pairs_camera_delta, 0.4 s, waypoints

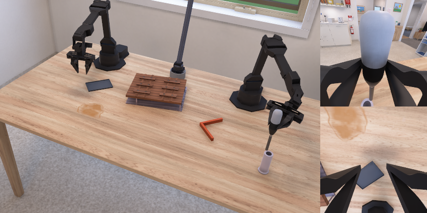R -428 -193 1812, -4 80 59, -97 -18 17, 48. L 455 76 1318, -65 61 -45, -75 -41 52, 36. Camera 1085, 4 -81 -59

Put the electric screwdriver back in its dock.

R: position x=+0 y=+0 z=+0 rotation rx=+0.0 ry=+0.0 rz=+0.1 grip=-1 | L: position x=+17 y=+8 z=+5 rotation rx=+0.5 ry=-1.0 rz=-0.3 grip=-10
